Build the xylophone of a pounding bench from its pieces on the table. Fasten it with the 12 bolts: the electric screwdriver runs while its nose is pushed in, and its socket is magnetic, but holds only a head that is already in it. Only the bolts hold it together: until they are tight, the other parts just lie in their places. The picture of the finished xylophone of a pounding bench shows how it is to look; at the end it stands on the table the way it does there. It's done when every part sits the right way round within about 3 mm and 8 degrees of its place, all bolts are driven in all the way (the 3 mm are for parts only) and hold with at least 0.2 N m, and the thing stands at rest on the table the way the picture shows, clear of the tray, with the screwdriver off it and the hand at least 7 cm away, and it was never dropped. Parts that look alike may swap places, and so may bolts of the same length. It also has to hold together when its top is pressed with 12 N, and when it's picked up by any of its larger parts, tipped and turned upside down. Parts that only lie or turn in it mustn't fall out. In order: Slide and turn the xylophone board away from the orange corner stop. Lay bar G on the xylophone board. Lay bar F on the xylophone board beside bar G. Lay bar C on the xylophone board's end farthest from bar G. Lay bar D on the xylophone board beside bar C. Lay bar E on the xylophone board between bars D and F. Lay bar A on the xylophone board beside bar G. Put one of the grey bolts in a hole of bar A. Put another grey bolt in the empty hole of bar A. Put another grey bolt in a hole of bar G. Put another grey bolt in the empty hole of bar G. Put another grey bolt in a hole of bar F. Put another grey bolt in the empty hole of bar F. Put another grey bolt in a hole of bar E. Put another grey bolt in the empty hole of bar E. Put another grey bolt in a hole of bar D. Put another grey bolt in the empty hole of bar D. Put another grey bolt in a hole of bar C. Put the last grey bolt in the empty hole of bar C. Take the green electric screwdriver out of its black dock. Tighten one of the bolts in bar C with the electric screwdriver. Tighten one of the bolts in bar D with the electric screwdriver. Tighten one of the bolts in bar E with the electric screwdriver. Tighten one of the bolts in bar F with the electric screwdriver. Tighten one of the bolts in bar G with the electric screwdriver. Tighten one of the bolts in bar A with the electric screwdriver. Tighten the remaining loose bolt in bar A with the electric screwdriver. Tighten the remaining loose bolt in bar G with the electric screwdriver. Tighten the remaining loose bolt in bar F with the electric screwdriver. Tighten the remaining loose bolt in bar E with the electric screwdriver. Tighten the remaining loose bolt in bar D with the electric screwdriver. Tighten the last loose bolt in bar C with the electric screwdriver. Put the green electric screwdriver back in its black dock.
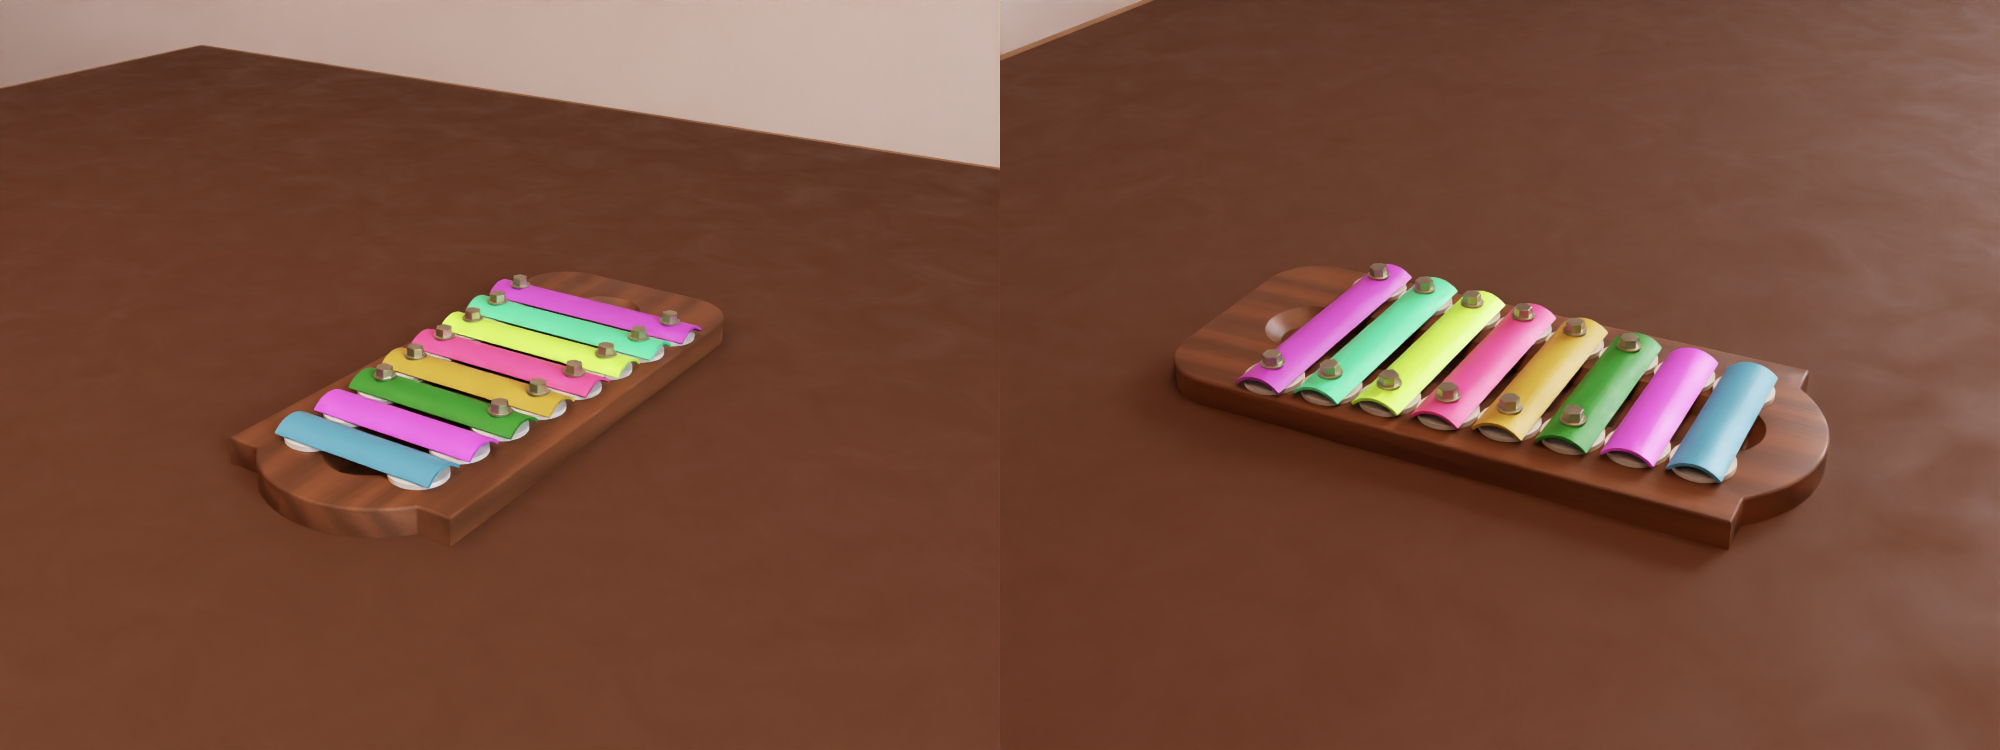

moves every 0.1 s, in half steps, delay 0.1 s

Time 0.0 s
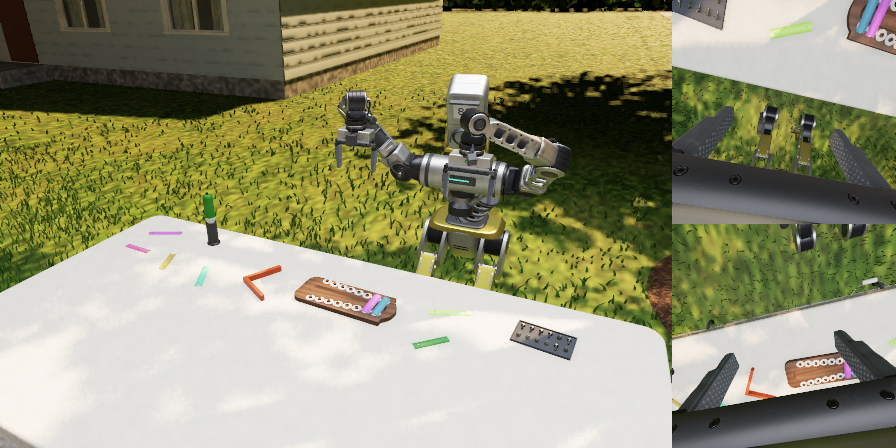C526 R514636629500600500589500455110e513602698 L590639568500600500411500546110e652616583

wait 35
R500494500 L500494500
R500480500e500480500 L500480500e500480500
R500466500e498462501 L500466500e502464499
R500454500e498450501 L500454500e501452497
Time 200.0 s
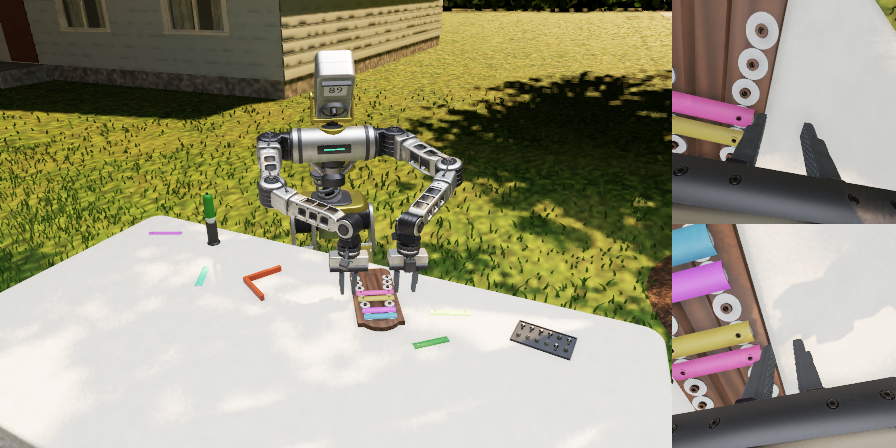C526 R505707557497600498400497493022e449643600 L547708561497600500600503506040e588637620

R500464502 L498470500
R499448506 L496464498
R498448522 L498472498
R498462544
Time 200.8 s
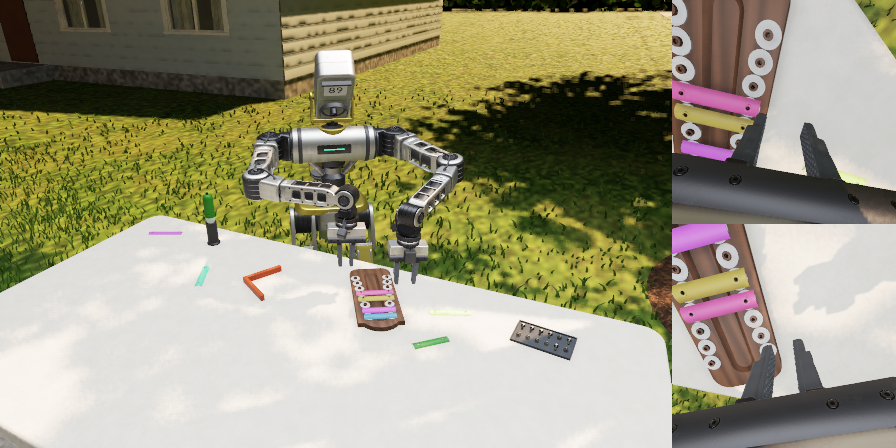C526 R504690577497600498400497493022e436635599 L547701560497600500600503506040e588634620

R495468592
R494468584
R494476564
R496486538
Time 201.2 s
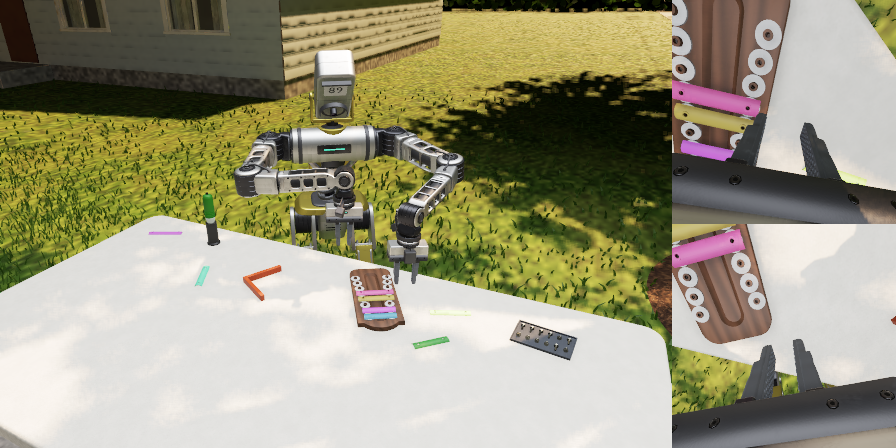C526 R502683594497600498400497493022e432633599 L547701560497600500600503506040e588634620

R498494518
hold
hold
hold
hold
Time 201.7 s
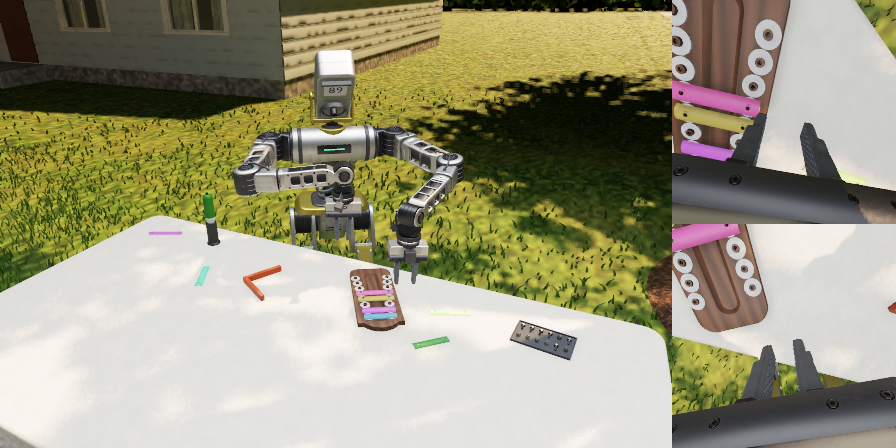C526 R502682596497600498400497493022e432633599 L547701560497600500600503506040e588634620

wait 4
R502498500 L502500502 B498500503
R506498501500498500500 L508500503 B494500509
R514500501500496500500 L519498508498496500500 B488500518
R520500504500494500500 L527498513498494500500 B482500527
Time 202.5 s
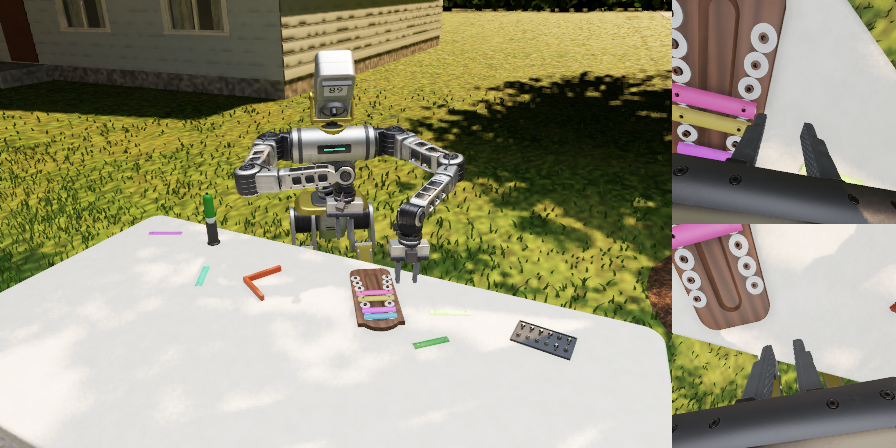C526 R505682598497600499401497490022e436633600 L551701563497600500600503508040e592633626

R524500505498494500500 L532500516500492500500 B477499535
R523498505498494500500 L532500517500492500500 B472499542
R523498506500492500500 L529500517500494500500 B467498549
R523500507500492500500 L529498518500494500500 B463498556
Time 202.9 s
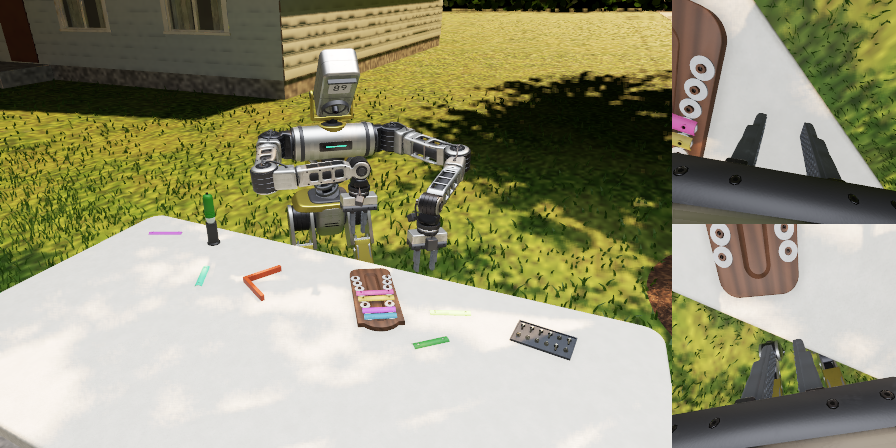C526 R518682612497600498403497474022e451632606 L570701585497600499597503525040e602633656

R521500507500494500500 L528498520500494500500 B460498562
R519500508500496500500 L523500520500494500500 B456498567
R516498510500496500500 L519500518 B453497571
R514498508498496499500 L515500517500496500500 B451496575
